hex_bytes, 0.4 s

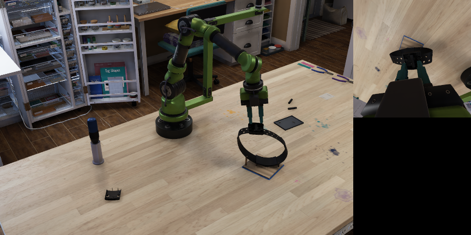R 270 771 1258, 14 99 -3, -98 14 13, 28. Camera 1757, -1 52 86, 100 3 0

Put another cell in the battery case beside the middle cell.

6EA73E78576178B697B50
